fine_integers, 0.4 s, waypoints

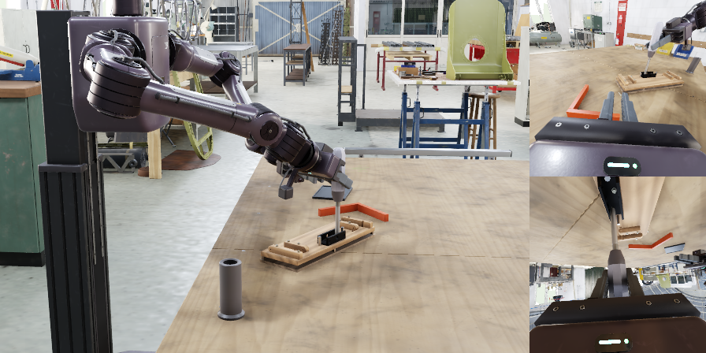R 578 -178 918, 55 65 -53, -76 64 -1, 29. L 518 116 856, 58 -80 -18, -81 -59 0, 13. Base. Camera 560 -1653 1265, -10 97 -22, 99 10 0
57759,-17791,91768,-9203,19701,5013,2919,51831,11590,85648,18297,-9278,15144,1303,0,0,0

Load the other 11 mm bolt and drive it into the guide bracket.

57557,-17810,91303,-9228,19864,5027,0,51845,11569,85643,18274,-9287,15164,1303,-2,1,2
